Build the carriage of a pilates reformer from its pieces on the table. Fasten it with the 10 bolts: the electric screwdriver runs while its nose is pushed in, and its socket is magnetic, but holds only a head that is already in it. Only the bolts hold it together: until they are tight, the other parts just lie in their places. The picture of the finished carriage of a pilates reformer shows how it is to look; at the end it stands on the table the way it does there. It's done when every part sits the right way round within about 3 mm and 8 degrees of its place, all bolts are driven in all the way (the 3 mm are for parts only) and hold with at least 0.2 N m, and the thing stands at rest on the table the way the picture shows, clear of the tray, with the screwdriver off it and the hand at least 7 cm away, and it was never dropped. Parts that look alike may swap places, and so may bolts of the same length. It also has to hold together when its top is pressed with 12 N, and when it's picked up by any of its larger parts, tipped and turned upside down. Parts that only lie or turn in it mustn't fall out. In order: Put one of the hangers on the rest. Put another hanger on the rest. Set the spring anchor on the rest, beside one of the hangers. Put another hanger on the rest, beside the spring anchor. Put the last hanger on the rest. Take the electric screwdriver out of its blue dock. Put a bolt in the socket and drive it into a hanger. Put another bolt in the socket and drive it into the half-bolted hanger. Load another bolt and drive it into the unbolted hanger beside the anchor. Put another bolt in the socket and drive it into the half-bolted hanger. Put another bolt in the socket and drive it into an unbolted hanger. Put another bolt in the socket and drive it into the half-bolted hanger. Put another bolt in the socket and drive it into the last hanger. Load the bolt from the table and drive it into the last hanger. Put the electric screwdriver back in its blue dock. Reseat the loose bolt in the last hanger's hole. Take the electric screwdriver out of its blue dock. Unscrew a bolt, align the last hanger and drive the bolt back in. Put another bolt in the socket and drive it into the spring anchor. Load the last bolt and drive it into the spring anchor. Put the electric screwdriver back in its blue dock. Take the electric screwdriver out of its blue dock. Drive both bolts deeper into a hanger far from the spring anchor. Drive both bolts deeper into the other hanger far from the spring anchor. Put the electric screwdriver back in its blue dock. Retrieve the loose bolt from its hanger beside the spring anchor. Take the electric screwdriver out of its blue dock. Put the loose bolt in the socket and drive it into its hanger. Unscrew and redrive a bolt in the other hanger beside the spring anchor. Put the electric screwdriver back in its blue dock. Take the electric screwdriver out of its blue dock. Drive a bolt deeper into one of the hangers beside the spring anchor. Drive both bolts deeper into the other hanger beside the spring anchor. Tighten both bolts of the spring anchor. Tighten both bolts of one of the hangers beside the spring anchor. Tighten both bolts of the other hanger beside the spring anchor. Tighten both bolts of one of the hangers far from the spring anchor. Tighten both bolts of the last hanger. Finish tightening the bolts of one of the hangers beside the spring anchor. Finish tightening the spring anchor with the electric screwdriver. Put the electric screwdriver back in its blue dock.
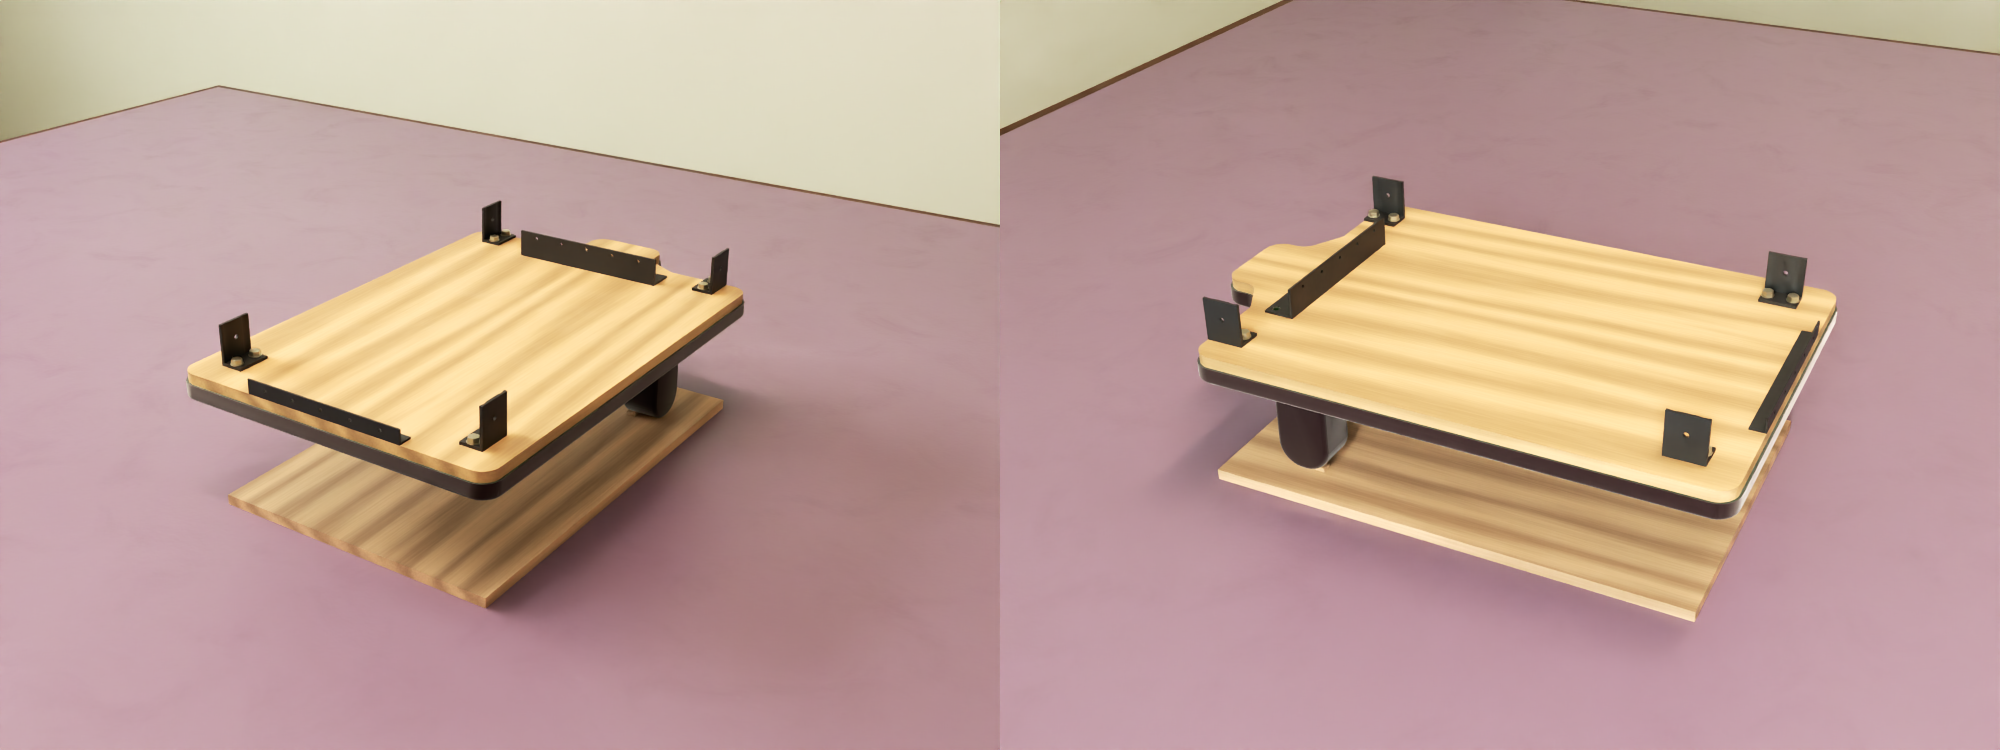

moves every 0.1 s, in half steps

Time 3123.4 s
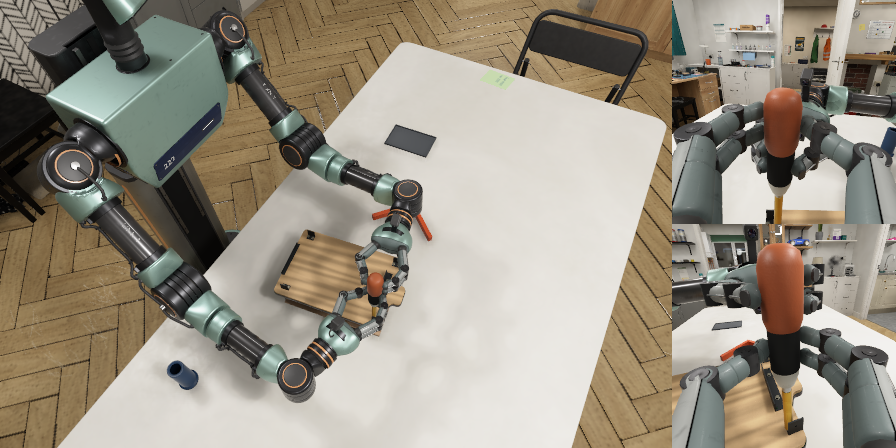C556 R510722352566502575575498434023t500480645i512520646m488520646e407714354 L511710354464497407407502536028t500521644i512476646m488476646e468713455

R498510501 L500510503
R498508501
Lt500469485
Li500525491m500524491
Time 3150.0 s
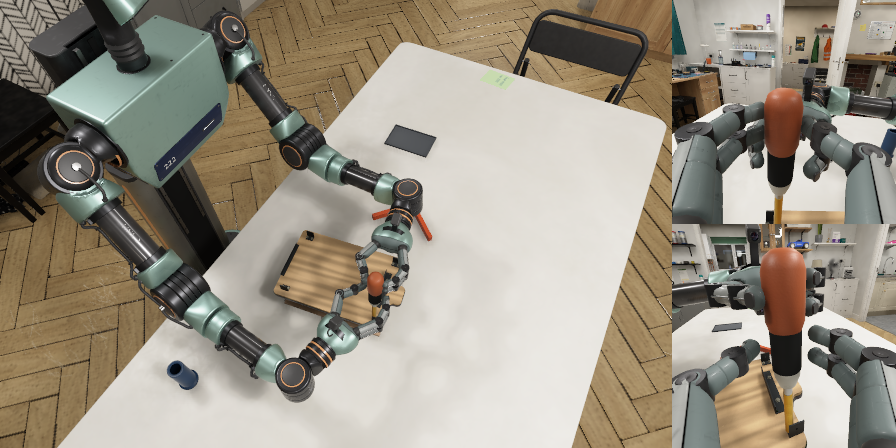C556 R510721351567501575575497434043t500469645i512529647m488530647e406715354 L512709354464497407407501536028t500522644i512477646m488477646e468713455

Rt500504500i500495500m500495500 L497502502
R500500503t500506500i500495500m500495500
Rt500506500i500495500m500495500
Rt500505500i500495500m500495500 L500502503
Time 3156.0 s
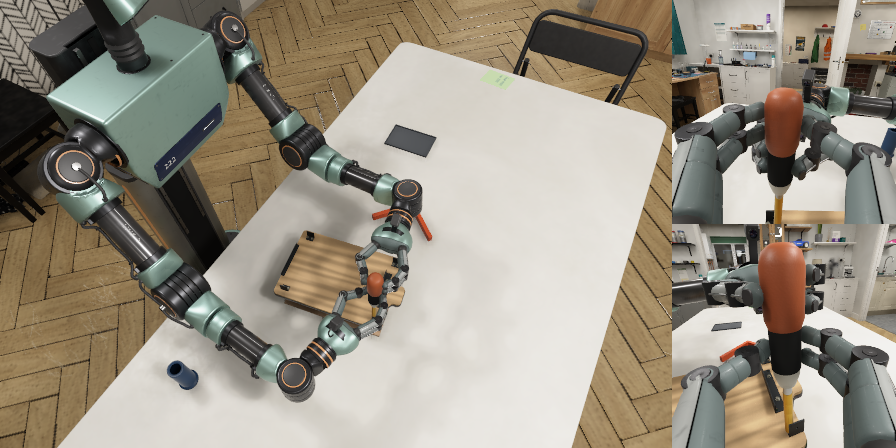C556 R510722352567501575575497433023t500481645i512521646m488521646e406715354 L512709354464498407407501536028t500522644i512477646m488477646e468713455

R496500501 L498504504
R497506502 L498508504
R498510501 L500512503
L501512502m500525491
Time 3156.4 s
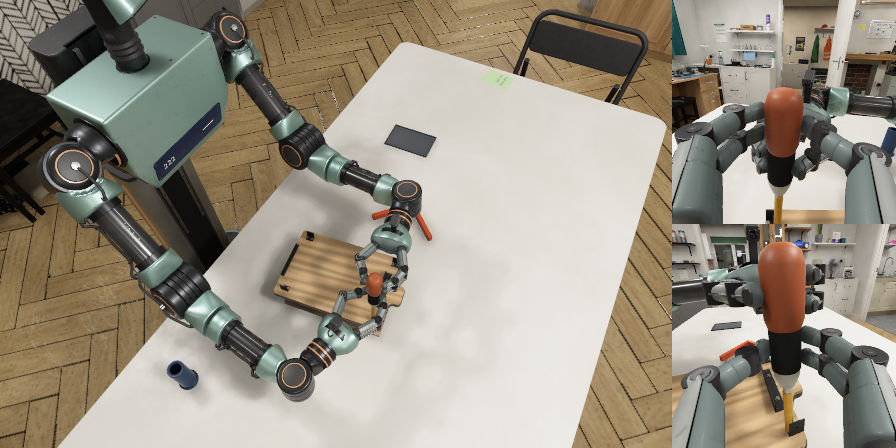C556 R510722352567500575575497433023t500481645i512521646m488521646e406715354 L511710354464497407407501536028t500522644i512477646m488477646e468713455

hold
R497502500
hold
Lm500524491
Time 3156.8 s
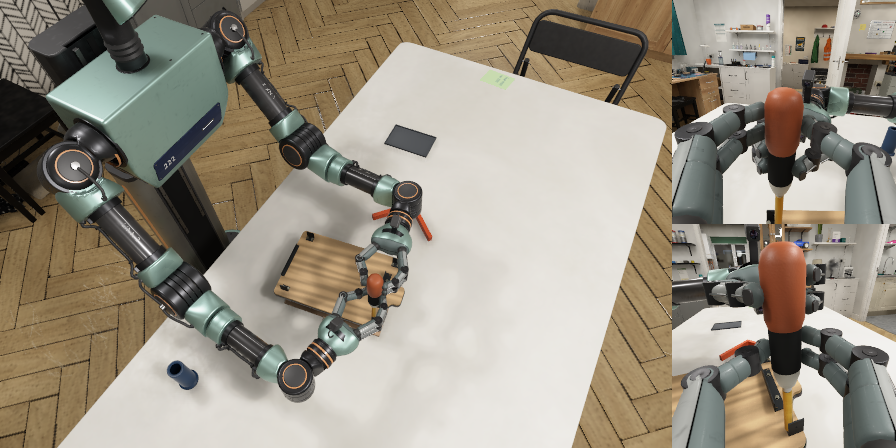C556 R510723352567501575575497433023t500481645i512521646m488521646e407715354 L512711354464497407407501536028t500522645i512477646m488477646e468713455

hold
R497496500 L498498501
R497492500 L498494501
R496490498 L498490501
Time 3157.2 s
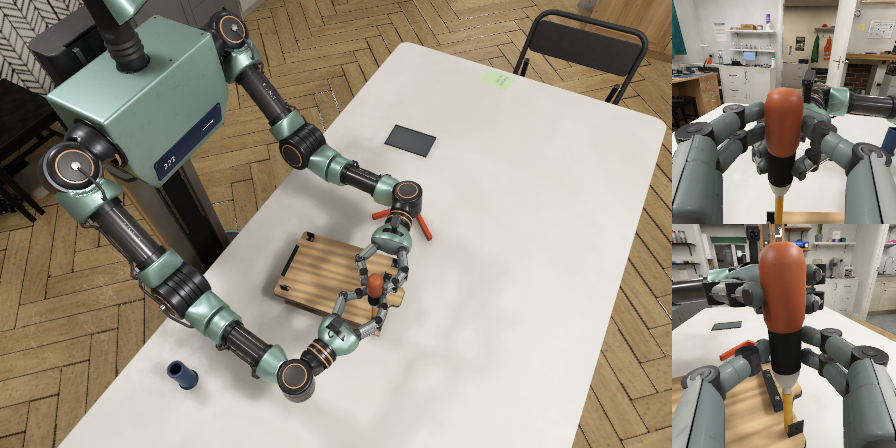C556 R510723352567501575575497434023t500481645i512521646m488521646e407715354 L512710354464497407407501536028t500522645i512477646m488477646e468713455

R497490500 L498492501
L500492503
R496492501
hold
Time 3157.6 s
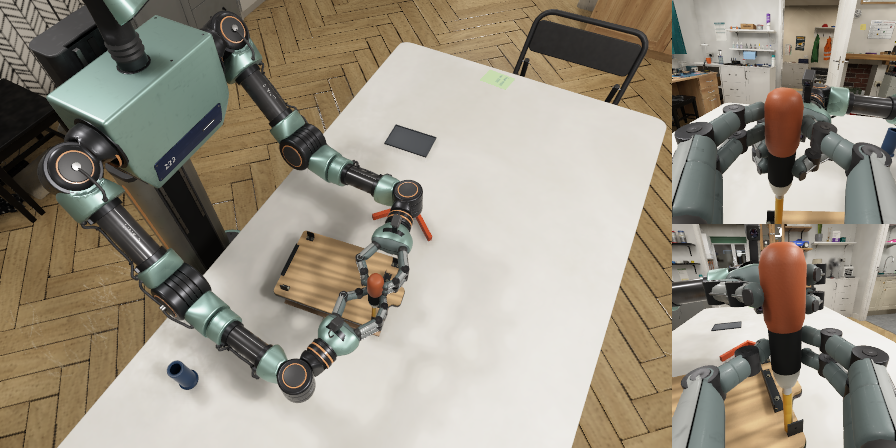C556 R510722352567501575575498433023t500481645i512521646m488521646e406715354 L512710354464498407407501536028t500522645i512477646m488477646e468713455

hold
hold
hold
hold
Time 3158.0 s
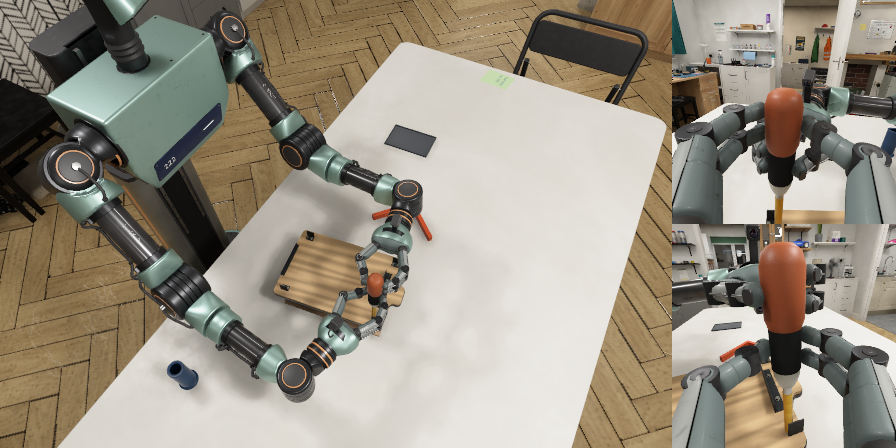C556 R510722352567501575575498433023t500481645i512521646m488521646e406715354 L512710354464498407407501536028t500522645i512477646m488477646e468713455

hold
R496498501 L498500504
R496502501 L498504504
R496506501 L498508504
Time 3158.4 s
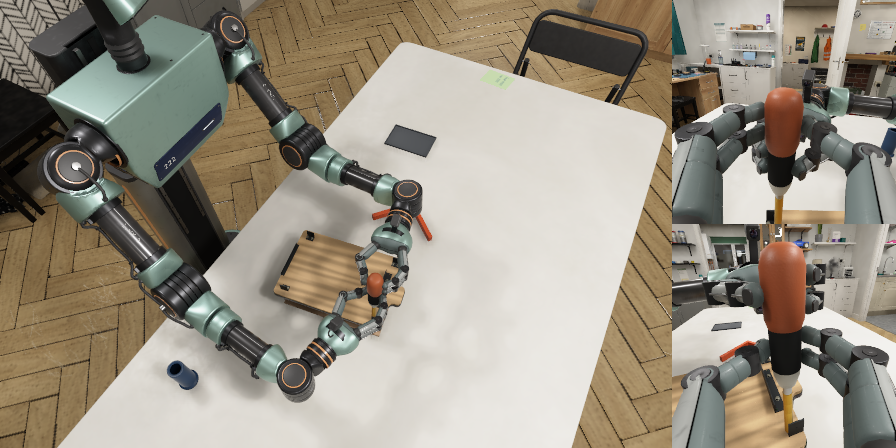C556 R510722352567501575575497433023t500481645i512521646m488521646e406715354 L512710354464497407407501536028t500522645i512477646m488477646e468713455

R497508500 L500510503
hold
R499502498
R497496500 L501498504
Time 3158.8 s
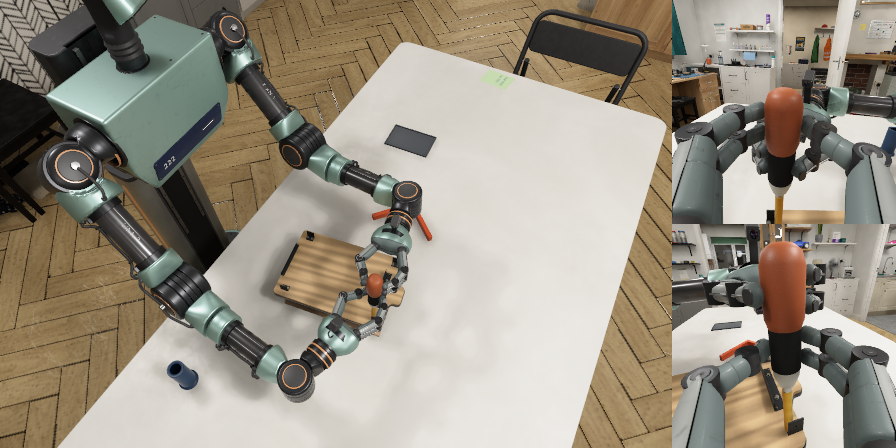C556 R510723352566500575575497434023t500481645i512521646m488521646e407714354 L511711354464497407407501536028t500522645i512477646m488477646e468713455

R497492500 L501494504
R497490500 L500494503
R497490500 L500494503
hold
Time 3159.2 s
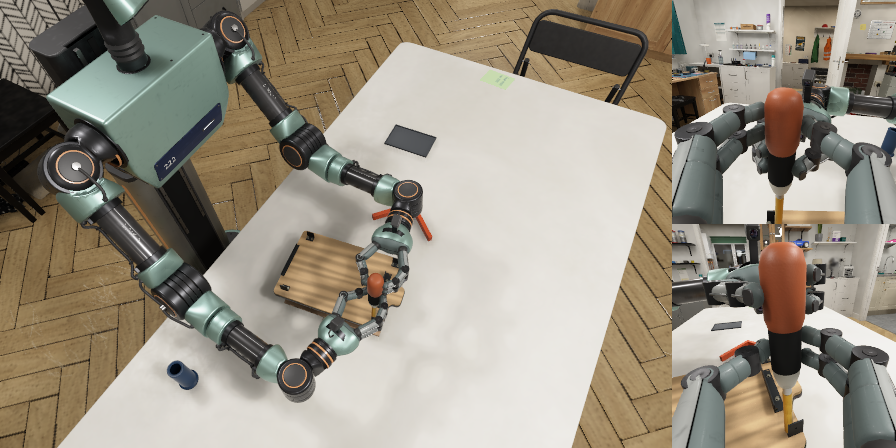C556 R510722352567501575575498434023t500481645i512521646m488521646e406715354 L512710354464498407407501536028t500522645i512477646m488477646e468713455

L498494504
hold
hold
R496494501
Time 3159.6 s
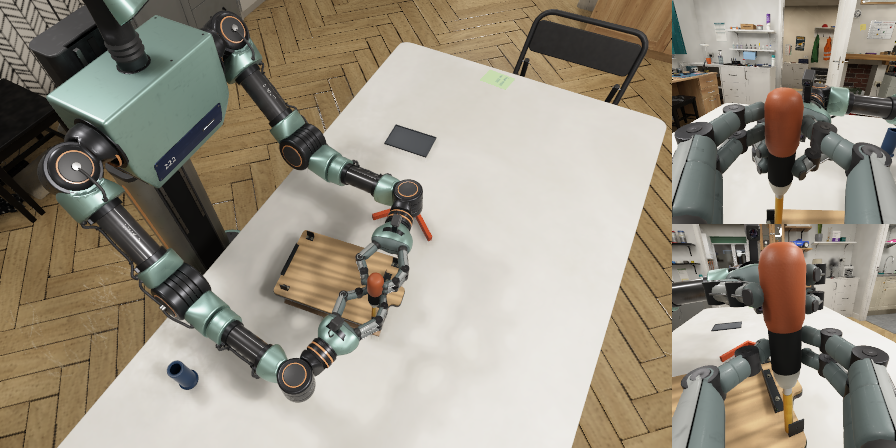C556 R510722352567501575575498434023t500481645i512521646m488521646e406715354 L512710354464498407407501536028t500522645i512477646m488477646e468713455

R496494501500498500500t500522490i500479493m500480493
R497496500500492500500t500507498i500494499m500494499 L497496502500494500500
R497494500500488500500t500499500i500501500m500501500 L495496504500488500500
R497494500t500498500i500502500m500502500 L495496504499490498500
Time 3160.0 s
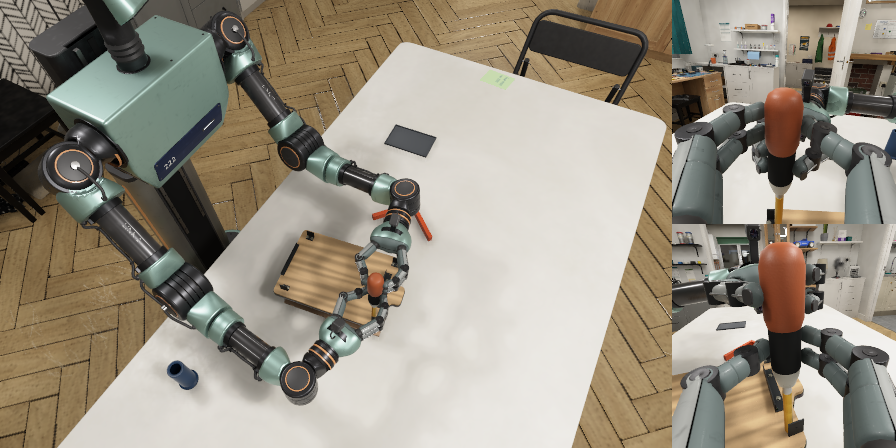C556 R510722351563501578578498437026t500480645i512522647m488522647e409712353 L512709354468498405405501532028t500522645i512477646m488477646e465715456

Rt500497499i500503499m500503499 L497494502
R498494501t500496500i500504500m500504500
R498494501t500491500i500507500m500507500
R497494502i500505500m500505500 L500494503
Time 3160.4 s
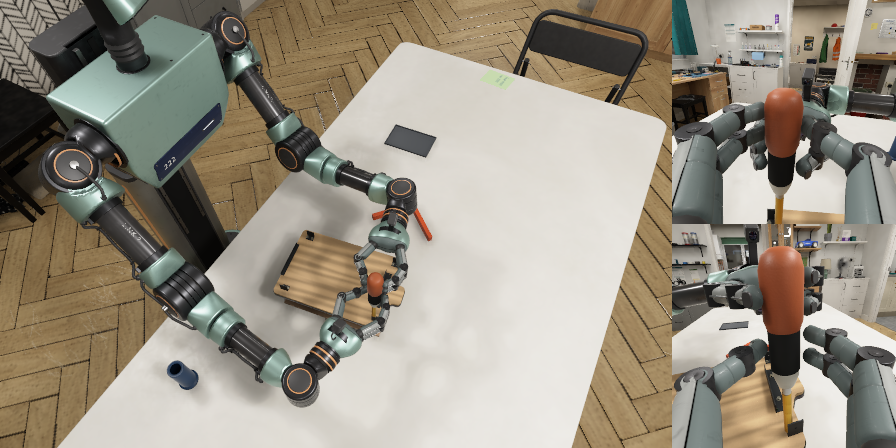C556 R510721351562501578578498438035t500475645i512527647m488526647e410711352 L512709354470498405405501530028t500522645i512477646m488477646e464716456

hold
R497494502 L497492502
Rm500501500
R498492504 L496488501
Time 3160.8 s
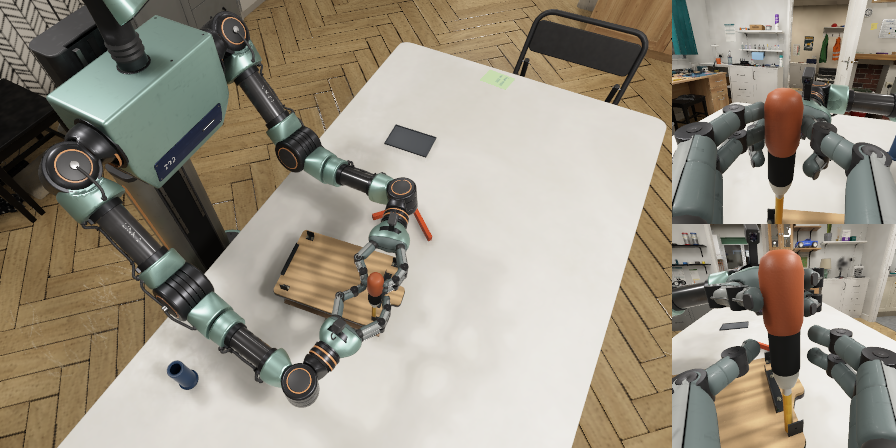C556 R510720351562501578578498438044t500469645i512530647m488529646e409711352 L512709354470498405405501530028t500522645i512477646m488477646e464716456

R498492504 L497488502
R498490504499502498500 L498488504500502500500
R498490504499506498500 L500492503500506500500
R497492502500508500500 L501490502500508500500
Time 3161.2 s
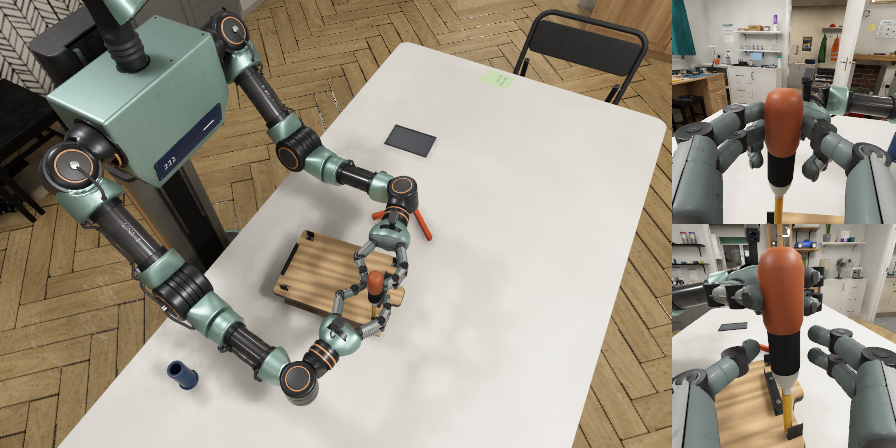C556 R510719351564501577577497437044t500469645i512530647m488530646e408712353 L512707354468498405405501532028t500522645i512477646m488477646e465715456

R497494502500508500500 L500492503500508500500
R497494502500506500500
hold
hold
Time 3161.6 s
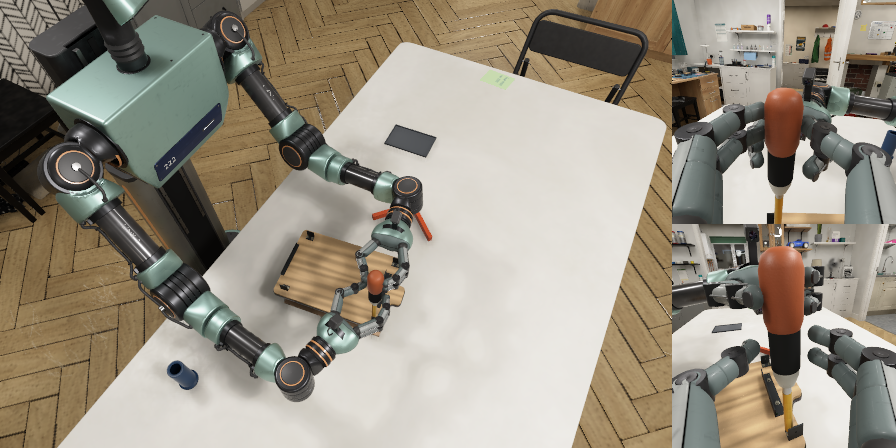C556 R510719351567501574574498433044t500469645i512530647m488530646e406715354 L512707354465498406406501535028t500522645i512477646m488477646e468713455

hold
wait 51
R503498500 L503496500
R509498498 L509498498
R513498498500498500500 L512498496
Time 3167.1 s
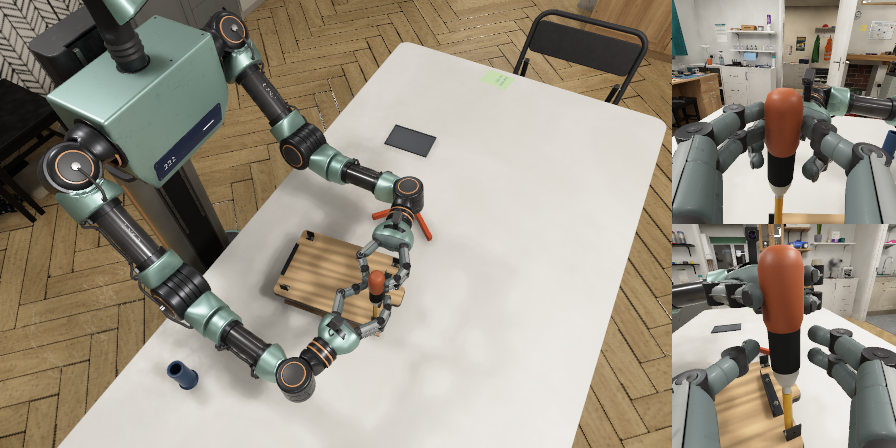C556 R511719351567501574574497433044t500469645i512530647m488530646e407714354 L513707354465498406406501535028t500522645i512477646m488477646e469712455

R510502497 L510502497
R506500498 L506500498
R500500500 L503500500
R497498502 L498498501
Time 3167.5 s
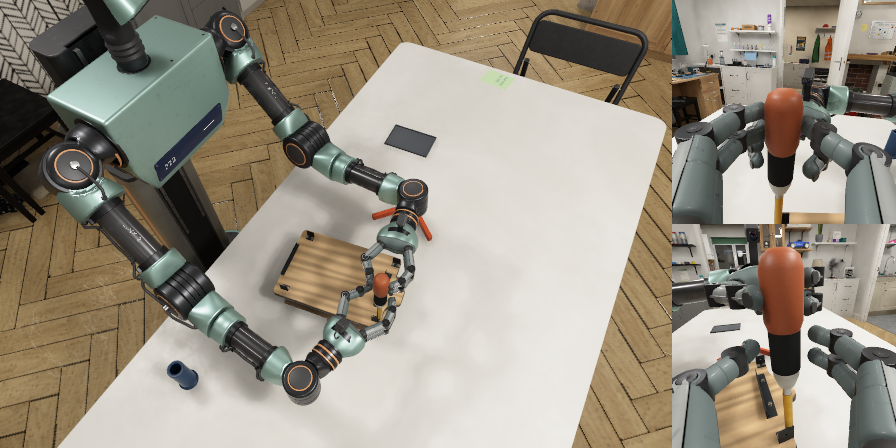C556 R513719350566501575575498434044t500469645i512530647m488530646e410711353 L515708353465498407406501535028t500522645i512477646m488477646e471710454

R497502502 L497500502
R498504504 L497502502
R500504503t500502500i500498500m500498500 L498504501
R498502504t500504500i500495500m500495500 L498502501
